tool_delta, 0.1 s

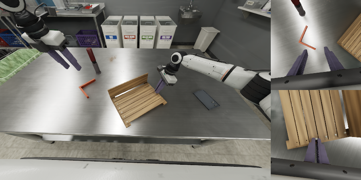R 154 499 399, -25 97 -5, -21 0 98, 6. L -316 278 377, 5 98 20, 98 -1 -20, 56. Base. Head 2 51. Camera 532, 0 78 63, 100 0 0

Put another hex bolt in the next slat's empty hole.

R499502500500500500494 L500500500 E500500
